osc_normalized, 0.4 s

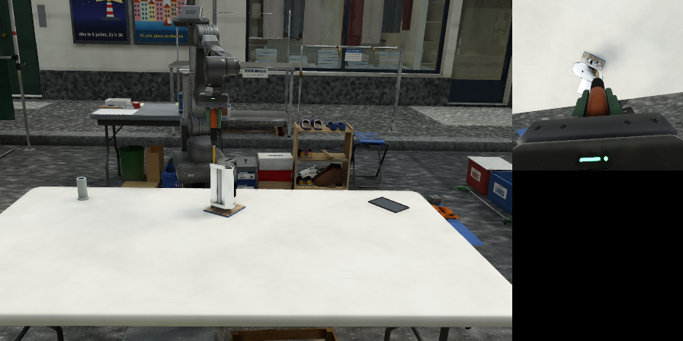R 529 -16 1124, -1 0 -100, -29 -96 0, 29. Base. Camera 2295 -313 1518, -92 25 -31, 25 97 2

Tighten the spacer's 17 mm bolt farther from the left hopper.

[0.000, 0.000, 0.000, 0.000, 0.000, 0.000, 1.00, 0.000, 0.000, 0.000]
